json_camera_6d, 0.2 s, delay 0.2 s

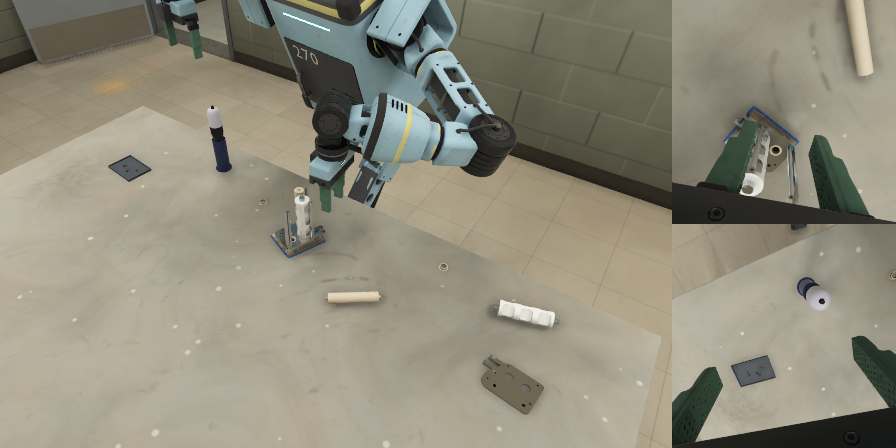R -394 -462 1235, 0 74 68, 71 47 -52, 110. L -8 -54 1041, 0 74 68, -48 59 -65, 45. Base. Camera 853, 0 -74 -67
{"right": {"position": [-0.394, -0.462, 1.235], "rotation": [0.703, -0.481, 0.524, 0.711, 0.474, -0.519], "gripper": 0.110}, "left": {"position": [-0.008, -0.054, 1.041], "rotation": [0.878, 0.326, -0.351, -0.479, 0.594, -0.646], "gripper": 0.045}, "base": [0.000, 0.000, 0.000]}

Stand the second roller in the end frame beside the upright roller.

{"right": {"position": [-0.393, -0.462, 1.234], "rotation": [0.703, -0.481, 0.524, 0.712, 0.474, -0.518], "gripper": 0.110}, "left": {"position": [-0.008, -0.054, 1.041], "rotation": [0.877, 0.327, -0.353, -0.481, 0.594, -0.645], "gripper": 0.045}, "base": [0.017, 0.061, 0.096]}
